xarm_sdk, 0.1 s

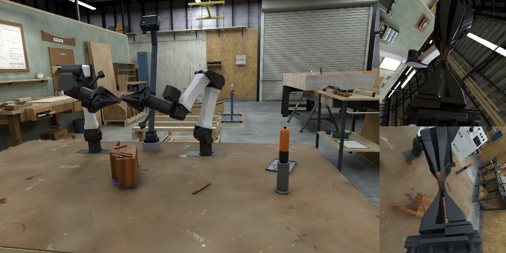R 302 -28 304, -18 89 -42, 49 45 75, 5. L 283 -13 307, 18 -89 41, 50 44 75, 5. Camera 1331 450 419, -96 -17 -21, -17 99 -3
right.set_servo_cartesian([302.0, -28.5, 304.3, 119.1, -31.0, 175.3])
right.set_gripper_position(61)
left.set_servo_cartesian([283.0, -12.7, 307.4, 61.2, 31.5, -4.7])
left.set_gripper_position(56)

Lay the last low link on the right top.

right.set_servo_cartesian([301.9, -28.4, 304.5, 119.1, -31.0, 175.3])
right.set_gripper_position(229)
left.set_servo_cartesian([282.9, -12.8, 307.2, 61.2, 31.5, -4.7])
left.set_gripper_position(0)
